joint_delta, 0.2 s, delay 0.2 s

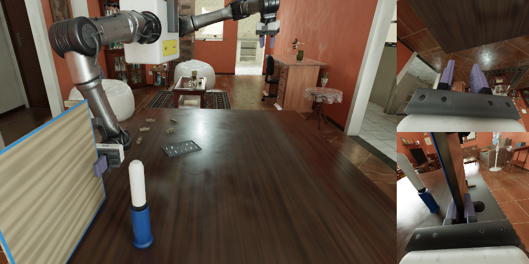R joints -27 90 -53 102 -12 -100 -12, 134 -739 122, 20 -98 0, -98 -20 0, 10. L joints 106 13 -98 83 97 -100 141, 558 42 407, 7 25 -97, -96 29 0, 34. Torso joints 377. Base. Camera 540 -1212 466, -22 89 -39, 97 25 1

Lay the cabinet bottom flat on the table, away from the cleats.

R509499509500471512481490 L500499500499499500500500 B515503477
